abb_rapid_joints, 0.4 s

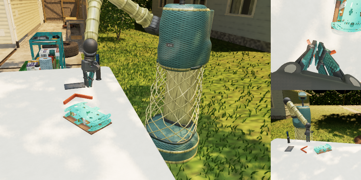R joints 126 23 23 97 122 43 -29, 809 -251 122, 9 -7 -99, 94 -33 11, 6. Torso joints 630. Base. Camera 1633 641 599, -77 -50 -40, -56 83 3
MoveAbsJ [126.3,23.0,22.6,96.6,122.3,42.6,-29.1], vmax, fine, tool0;
g_MoveTo 6.3;
Set_torso [630.0];
Set_base [0.0,0.0,0.0];

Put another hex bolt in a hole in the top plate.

MoveAbsJ [121.0,17.9,27.1,87.5,131.9,45.3,-18.7], vmax, fine, tool0;
g_MoveTo 0.4;
